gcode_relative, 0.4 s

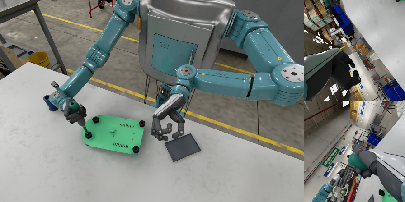R 535 -182 1005, -34 85 40, 93 38 -3, 0, tips 65 96 78, 21 30 75, 5 30 60. L 563 129 1059, 79 56 -25, -58 81 -1, 3, tips 18 -34 106, 18 -61 107, 7 -43 74. Base. Camera 790 129 1490, -61 -19 -77, -38 92 7

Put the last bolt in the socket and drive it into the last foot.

T1 G91 G1 X1.3 Y0.3 Z-7.7
T2 G91 G1 X0.0 Y0.0 Z0.0 A0.0 B0.0 C0.0 S3.3
